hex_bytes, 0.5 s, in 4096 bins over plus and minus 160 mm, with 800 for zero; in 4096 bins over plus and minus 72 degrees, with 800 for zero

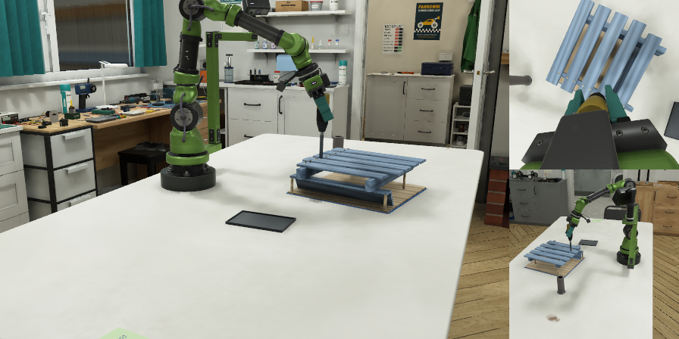R 210 208 1497, 43 90 1, -1 2 -100, 41. Camera 430, 0 24 97, 100 0 0

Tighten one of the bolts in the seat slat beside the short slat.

8188057CC8078047FFC97
